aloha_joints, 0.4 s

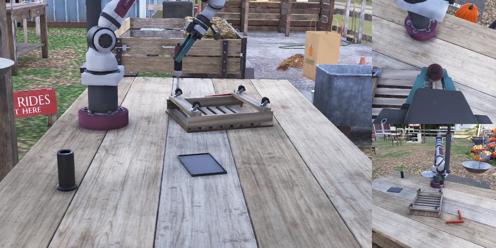R joints -27 31 92 -31 112 152, 250 157 208, -56 -16 -82, -28 96 0, 29. Camera 271 -1607 475, 1 96 -28, 100 0 2
[-0.472, 0.539, 1.603, -0.537, 1.958, 2.656, 0.37]

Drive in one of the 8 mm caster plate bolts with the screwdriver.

[-0.475, 0.541, 1.615, -0.528, 1.935, 2.670, 0.00]
